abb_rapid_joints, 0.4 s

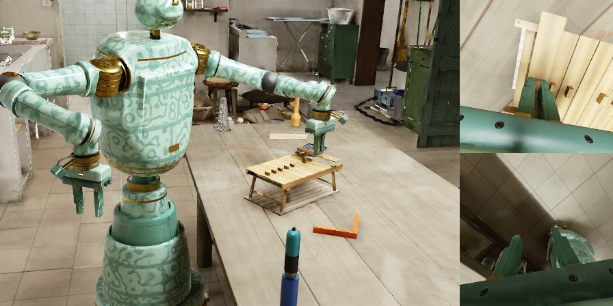R joints 77 99 -80 103 -117 94 51, 337 -562 938, 0 0 -100, -96 -26 0, 44. L joints 77 36 -65 70 108 -116 -127, 591 284 911, 1 0 -100, -27 -96 0, 7. Torso joints 312. Base. Camera 1242 -1329 1507, -51 79 -34, 84 55 2
T_ROB_R: MoveAbsJ [76.7,99.1,-79.9,103.1,-117.4,93.8,50.9], vmax, fine, tool0;
T_ROB_R: g_MoveTo 43.7;
T_ROB_L: MoveAbsJ [76.7,35.6,-64.9,69.9,108.3,-116.4,-127.1], vmax, fine, tool0;
T_ROB_L: g_MoveTo 6.7;
Set_torso [312.3];
Set_base [0.0,0.0,0.0];

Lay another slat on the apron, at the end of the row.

T_ROB_R: MoveAbsJ [76.7,99.1,-79.9,103.2,-117.5,93.8,51.0], vmax, fine, tool0;
T_ROB_L: MoveAbsJ [73.6,37.4,-64.7,72.7,106.4,-114.0,-127.5], vmax, fine, tool0;
T_ROB_L: g_MoveTo 0.0;
Set_base [0.2,0.0,0.0];
